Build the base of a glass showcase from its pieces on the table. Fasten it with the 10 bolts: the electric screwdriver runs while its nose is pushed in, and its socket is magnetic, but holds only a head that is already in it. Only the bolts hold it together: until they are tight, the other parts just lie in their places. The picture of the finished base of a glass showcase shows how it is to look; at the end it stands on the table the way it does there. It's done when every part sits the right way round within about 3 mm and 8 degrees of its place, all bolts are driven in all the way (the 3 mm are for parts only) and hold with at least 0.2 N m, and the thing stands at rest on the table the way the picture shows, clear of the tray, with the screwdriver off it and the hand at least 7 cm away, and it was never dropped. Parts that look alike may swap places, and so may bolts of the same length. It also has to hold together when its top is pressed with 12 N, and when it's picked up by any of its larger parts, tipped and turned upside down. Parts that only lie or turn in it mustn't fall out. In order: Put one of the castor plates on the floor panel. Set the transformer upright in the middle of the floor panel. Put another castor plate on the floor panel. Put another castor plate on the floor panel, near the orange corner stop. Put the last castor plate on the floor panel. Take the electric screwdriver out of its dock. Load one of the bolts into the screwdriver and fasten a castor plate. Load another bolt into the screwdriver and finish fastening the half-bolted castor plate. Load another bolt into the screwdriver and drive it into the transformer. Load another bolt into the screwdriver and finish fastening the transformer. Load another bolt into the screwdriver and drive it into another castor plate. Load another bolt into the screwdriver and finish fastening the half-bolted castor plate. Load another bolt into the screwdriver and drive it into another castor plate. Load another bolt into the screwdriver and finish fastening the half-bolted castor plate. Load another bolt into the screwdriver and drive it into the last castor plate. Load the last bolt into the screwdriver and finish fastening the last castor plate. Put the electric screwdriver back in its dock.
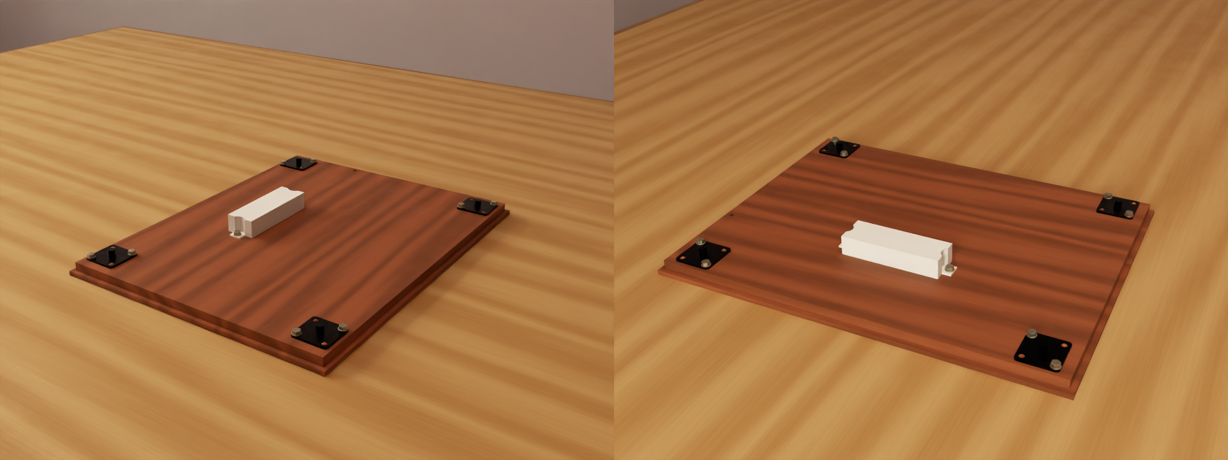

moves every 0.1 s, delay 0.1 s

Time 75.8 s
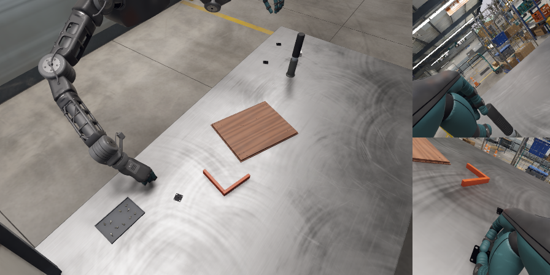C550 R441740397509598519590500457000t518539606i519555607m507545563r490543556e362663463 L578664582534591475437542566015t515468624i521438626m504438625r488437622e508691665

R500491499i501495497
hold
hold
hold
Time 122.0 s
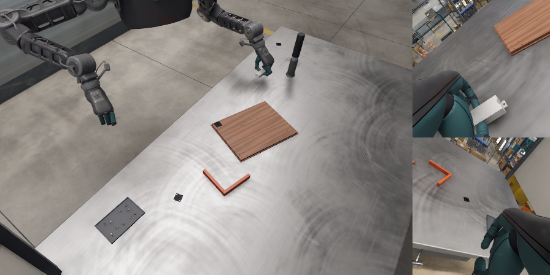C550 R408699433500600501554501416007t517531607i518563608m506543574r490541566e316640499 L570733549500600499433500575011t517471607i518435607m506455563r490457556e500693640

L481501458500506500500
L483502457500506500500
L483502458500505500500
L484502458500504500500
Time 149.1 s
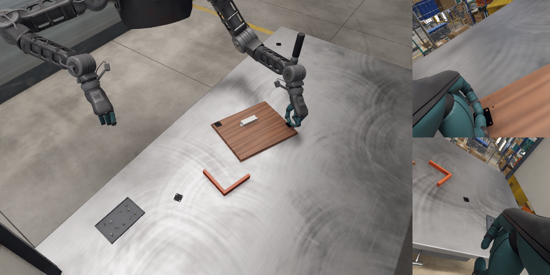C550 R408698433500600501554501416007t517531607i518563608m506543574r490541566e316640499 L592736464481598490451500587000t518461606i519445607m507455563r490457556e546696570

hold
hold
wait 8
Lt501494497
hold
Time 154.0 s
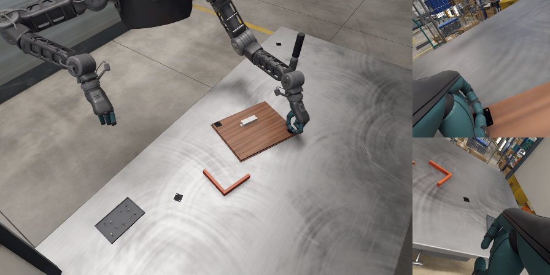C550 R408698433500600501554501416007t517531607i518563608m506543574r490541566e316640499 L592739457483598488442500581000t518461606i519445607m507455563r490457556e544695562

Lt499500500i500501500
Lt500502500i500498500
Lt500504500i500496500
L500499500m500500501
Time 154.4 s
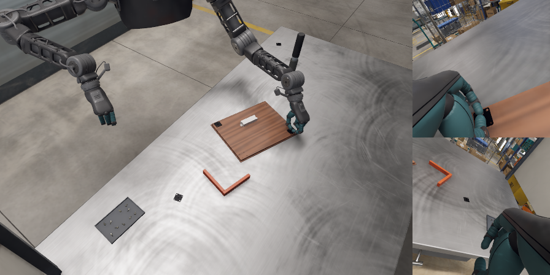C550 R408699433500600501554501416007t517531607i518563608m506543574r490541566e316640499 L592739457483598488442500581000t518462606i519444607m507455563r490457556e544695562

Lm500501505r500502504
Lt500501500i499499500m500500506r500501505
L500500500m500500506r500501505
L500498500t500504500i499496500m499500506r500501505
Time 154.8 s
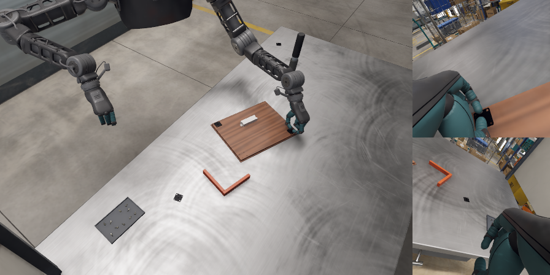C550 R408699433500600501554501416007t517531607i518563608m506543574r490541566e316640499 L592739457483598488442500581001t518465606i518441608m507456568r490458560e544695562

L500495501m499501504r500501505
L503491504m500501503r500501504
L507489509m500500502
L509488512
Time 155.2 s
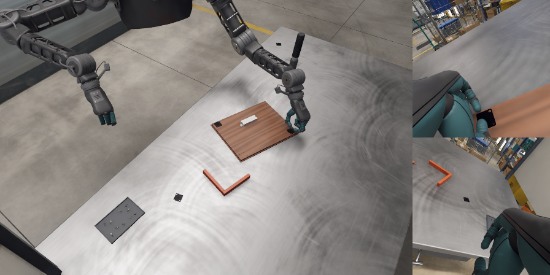C550 R408698433500600501554501416007t517531607i518563608m506543574r490541566e316640499 L593736458483598488442500581006t518468606i518437608m506457573r490459565e544695563

L508491513
L506495508
L503498504
hold
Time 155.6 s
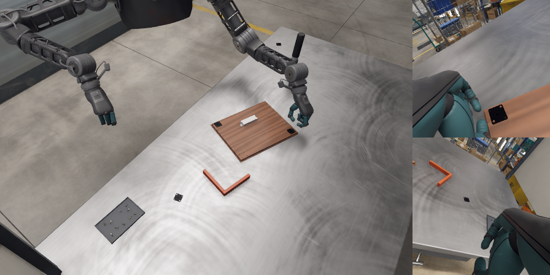C550 R408699433500600501554501416007t517531607i518563608m506543574r490541566e316640499 L596733462483598488442500581007t518468606i518437608m506456574r490459566e546695567

hold
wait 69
L500498499
L500495499
L500490499
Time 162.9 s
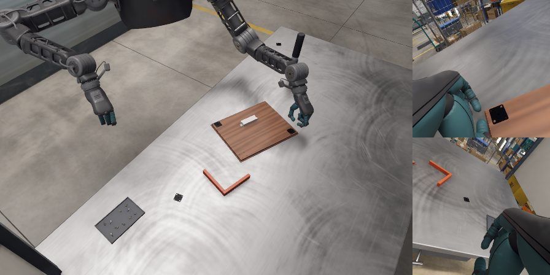C550 R408699433500600501554501416007t517531607i518563608m506543574r490541566e316640499 L596733463483598488442500581007t518468606i518437608m506456574r490459566e546694567

L500483500
L500473500
L500462500
L500454500
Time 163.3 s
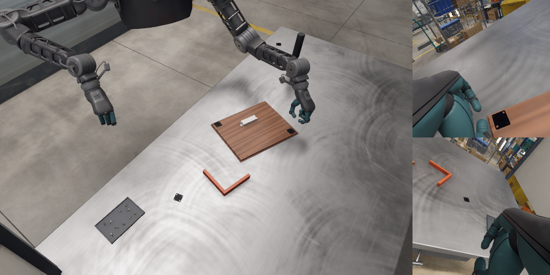C550 R408699433500600501554501416007t517531607i518563608m506543574r490541566e316640499 L596726462483598488442500581007t518468606i518437608m506456574r490459566e547693566

L499451501
L499450501e508490490
L500450500
L501449498
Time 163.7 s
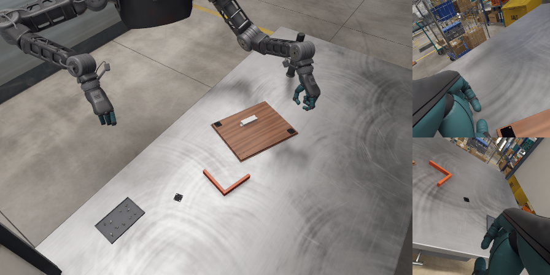C550 R408699433500600501554501416007t517531607i518563608m506543574r490541566e316640499 L596706463483598488442500581007t518468606i518437608m506456574r490459566e551690564

L503450499
L503452500
L499453502
L497455501
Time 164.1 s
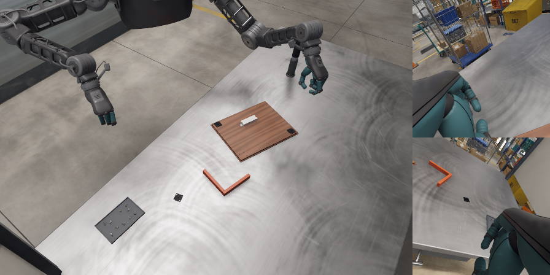C550 R408699433500600501554501416007t517531607i518563608m506543574r490541566e316640499 L597685462483598488442500581007t518468606i518437608m506456574r490459566e556682558

L499460500
L501467500
L501477500
L500487500
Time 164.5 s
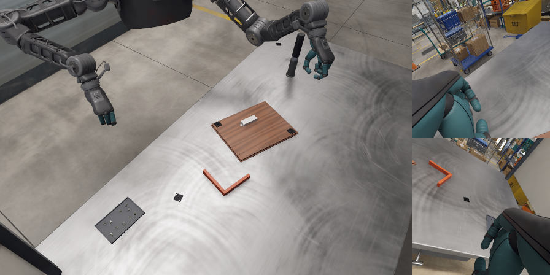C550 R408699433500600501554501416007t517531607i518563608m506543574r490541566e316640499 L596667463483598488442500581007t518468606i518437608m506456574r490459566e559675553

hold
L500499500
hold
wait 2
B500500502
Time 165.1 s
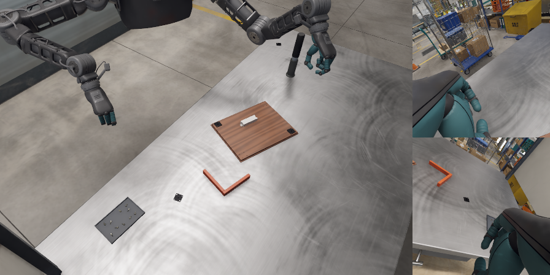C550 R408699433500600501554501416007t517531607i518563608m506543574r490541566e316640499 L596664463483598488442500581007t518468606i518437608m506456574r490459566e560673552

B501501511
B503502524
B505503538
B507504551
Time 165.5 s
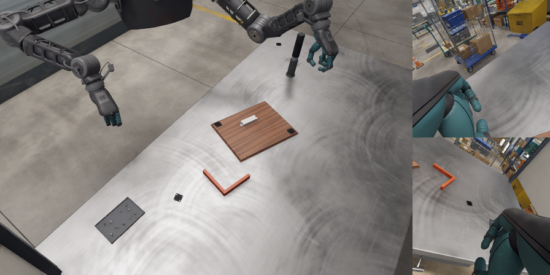C550 R415699432500600501558501418007t517531607i518563608m506543574r490541566e319640494 L602664470483598487438500579007t518468606i518437608m506456574r490459566e561673556

B508504562
B509504569
B510504574
B511504576
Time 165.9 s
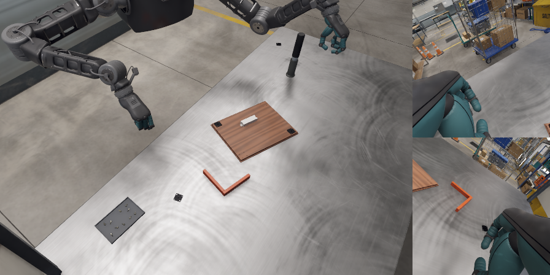C550 R441699427500600501570501428007t517531607i518563608m506543574r490541566e338640473 L619664494486598484426500568007t518468606i518437608m506456574r490459566e565673574

B511503574
B510502570
B509502563
B507501553
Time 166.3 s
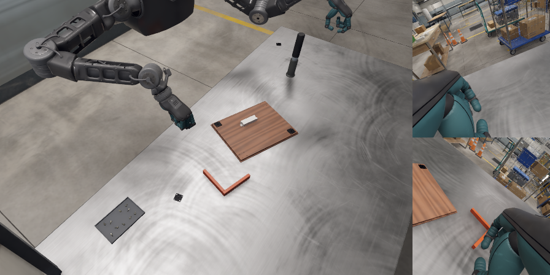C550 R479698428499600501585501447007t517531607i518563608m506543574r490541566e365640449 L636664536490598481412500548007t518468606i518437608m506456574r490459566e565673598

L500500500500500500500 B506500541
B504500527
B502500513
hold
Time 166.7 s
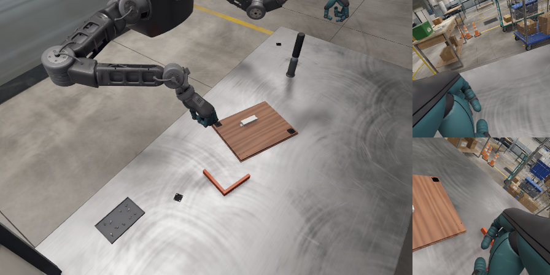C550 R495699431499600501590501456007t517531607i518563608m506543574r490541566e383640438 L640664554492598480408500539007t518468606i518437608m506456574r490459566e563673611

hold
hold
hold
hold
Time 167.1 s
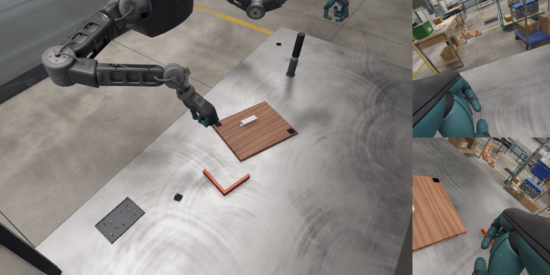C550 R496699431499600501590501457007t517531607i518563608m506543574r490541566e384640438 L640664555492598480408500538007t518468606i518437608m506456574r490459566e562673612

hold
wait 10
R500501497
R501502491
R501505481501499499500
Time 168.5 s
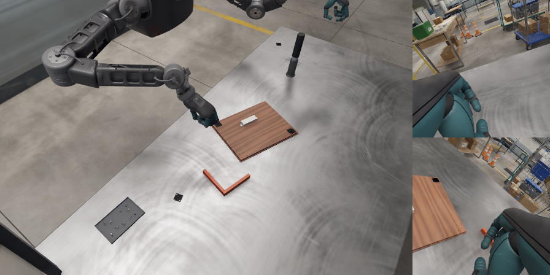C550 R496699430500600501590501457007t517531607i518563608m506543574r490541566e384640438 L640664555492598480408500538007t518468606i518437608m506456574r490459566e562673612

R501509470502499499500
R499514461503499499500
R497518455504499498500
R493521453504498498500
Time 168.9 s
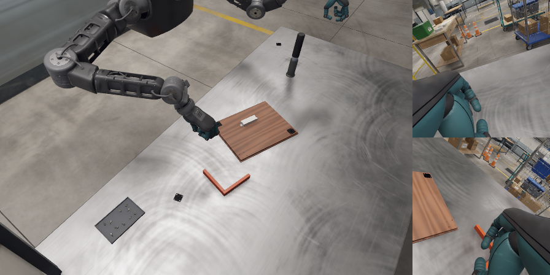C550 R496703417501600504591501458007t517531607i518563608m506543574r490541566e385642438 L640664555492598480408500538007t518468606i518437608m506456574r490459566e562673612

R489523453504498498500
R485524454503499498500
R481525456503499498500
R477526459503498498500
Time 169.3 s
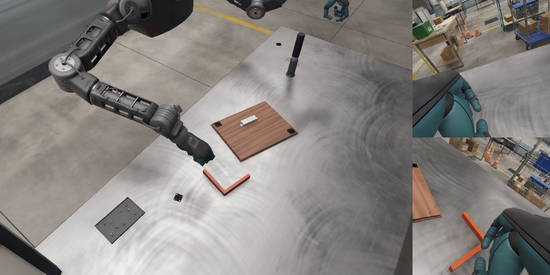C550 R491713397504599510592501460007t517531607i518563608m506543574r490541566e387646438 L641664555492598480408500538007t518468606i518437608m506456574r490459566e562673612

R475528461503498498500
R473529463503499498500
R470530466503499499500
R469529470503498499500
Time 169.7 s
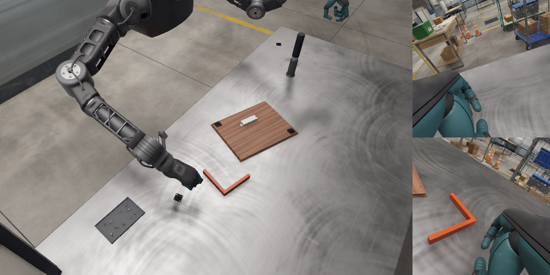C550 R481725381506599516593500462007t517531607i518563608m506543574r490541566e390653438 L640664555492598480408500538007t518468606i518437608m506456574r490459566e562673612

R471525475502498499500
R476521481502499500500
R483515488501500500500
R491508493
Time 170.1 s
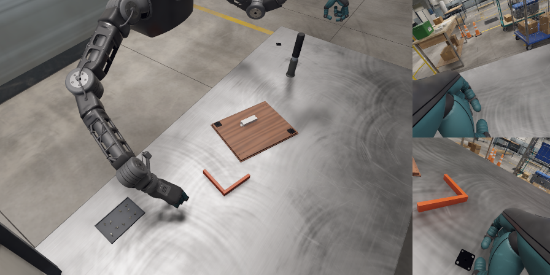C550 R469735372507598520593500464007t517531607i518563608m506543574r490541566e395661439 L640664555492598480408500538007t518468606i518437608m506456574r490459566e562673612

R496504497
hold
hold
hold
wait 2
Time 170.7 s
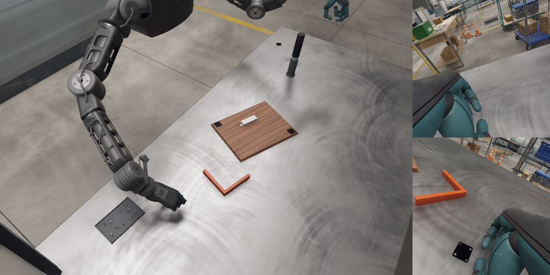C550 R468737370508598520593500464007t517531607i518563608m506543574r490541566e396662439 L640664555492598480408500538007t518468606i518437608m506456574r490459566e562673612

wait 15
R501500501
R503503505
R506506509
R509509513
R510510514
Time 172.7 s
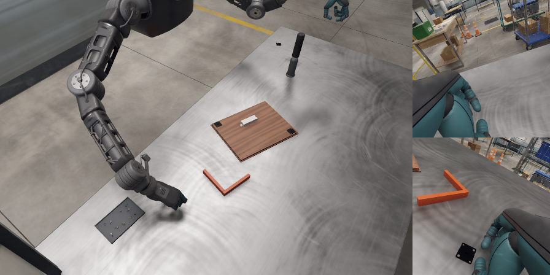C550 R469738372507598520593500464007t517531607i518563608m506543574r490541566e395662440 L640664555492598480408500538007t518468606i518437608m506456574r490459566e562673612

R507510510
R503509505
R501507502
R500504500
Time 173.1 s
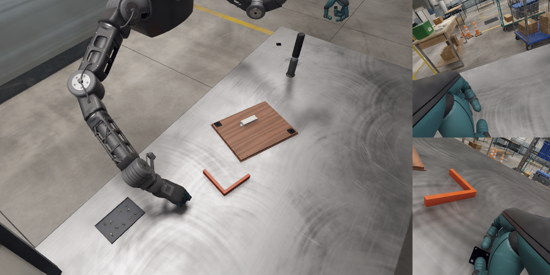C550 R472742376507598520593500464007t517531607i518563608m506543574r490541566e395664440 L640664555492598480408500538007t518468606i518437608m506456574r490459566e562673612

R500502500
hold
hold
Rt499500500
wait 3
Rt500502500i500498500
hold
Rt500504499i500496499m500500498r500500499
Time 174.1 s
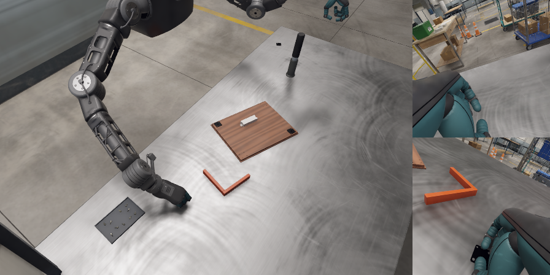C550 R472743377507598520593500464006t518532606i518562608m506543574r490541566e395665441 L640664555492598480408500538007t518468606i518437608m506456574r490459566e562673612

Rt501506498i501495498m500500497r500500497
Ri501495498m500500497
Rt500504499m500500497r500500497
Rt500503499i500497499m500500497r500500497
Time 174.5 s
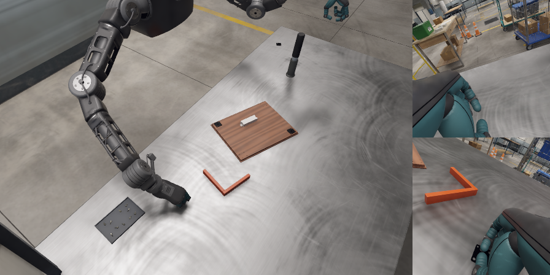C550 R472743377507598520593500464000t518538604i519556606m506543571r490541563e395665441 L640664555492598480408500538007t518468606i518437608m506456574r490459566e562673612

R500500500m500500497
Rt500503499i500497499m500500497r500500497
Rm500500497
Rt500504499i501496499m500500497r500501497
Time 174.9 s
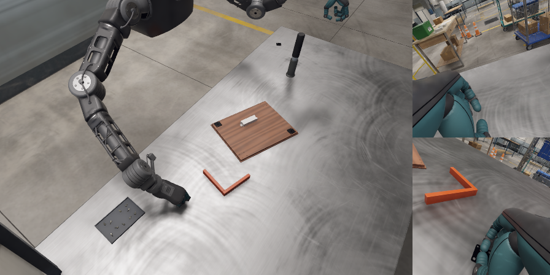C550 R472743377508598520593500464000t518539604i519556606m507543567r490541559e395665441 L640664555492598480408500538007t518468606i518437608m506456574r490459566e562673612

Rm500500497
Rm500501498r500501498
Rt500505498i500496498r500501499
R500501500m500501499r500501499
R500502499
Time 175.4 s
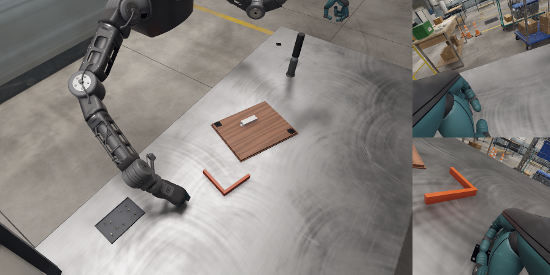C550 R472743377508598520593500464000t518539605i519556607m507544563r490542556e395665441 L640664555492598480408500538007t518468606i518437608m506456574r490459566e562673612

Ri501495498
R500501500
R500499500
R500497500
R500493500
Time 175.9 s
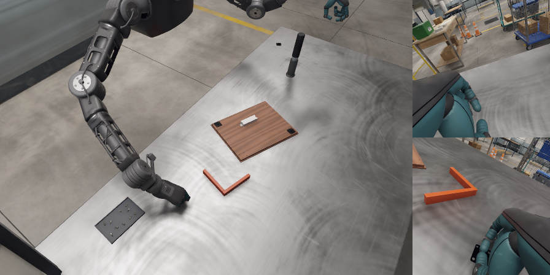C550 R472743376507598520593500464000t518539605i519555607m507545563r490543556e395665441 L640664555492598480408500538007t518468606i518437608m506456574r490459566e562673612

R500490500
R499488500
R499488500i501495497
R500492500
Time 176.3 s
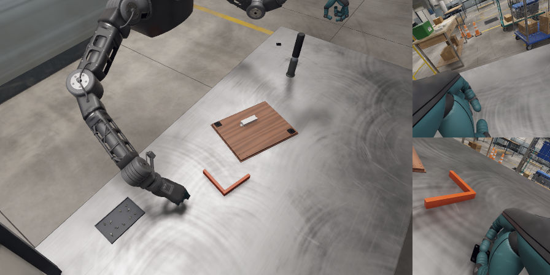C550 R472739377507598520593500464000t518539605i519555607m507545563r490543556e393662440 L640664555492598480408500538007t518468606i518437608m506456574r490459566e562673612

hold
hold
hold
hold
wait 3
